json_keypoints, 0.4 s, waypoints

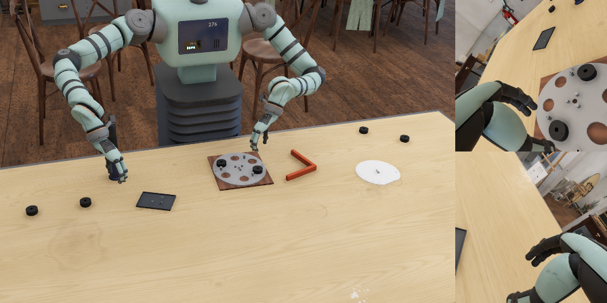R 585 -391 159, 0 0 -100, 89 45 0, 50, tips 13 8 105, 20 70 105, 6 71 105. L 452 110 108, 1 1 -100, -60 80 0, 46, tips 13 -10 105, 20 -68 106, 5 -69 106. Base. Camera 1901 -444 1050, -81 24 -53, 28 96 2
{"right": {"points": [585.3, -390.8, 278.6, 554.0, -406.4, 158.6, 616.3, -374.9, 158.6], "thumb": [12.7, 8.3, 104.6], "index": [20.0, 70.5, 105.1], "middle": [5.7, 70.8, 105.3]}, "left": {"points": [451.4, 109.5, 227.8, 432.3, 136.8, 107.9, 472.1, 83.9, 107.8], "thumb": [12.6, -9.8, 104.8], "index": [19.7, -68.4, 105.7], "middle": [5.4, -68.9, 105.7]}, "base": [0.0, 0.0, 0.000]}

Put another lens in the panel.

{"right": {"points": [528.0, -463.7, 204.4, 503.4, -488.0, 84.3, 553.6, -439.4, 84.5], "thumb": [12.8, 8.1, 104.6], "index": [19.9, 69.8, 105.0], "middle": [5.7, 70.2, 105.3]}, "left": {"points": [498.3, 221.7, 267.4, 474.7, 245.2, 147.5, 522.5, 199.1, 147.4], "thumb": [12.8, -9.6, 104.8], "index": [19.7, -67.9, 105.7], "middle": [5.3, -68.4, 105.7]}}
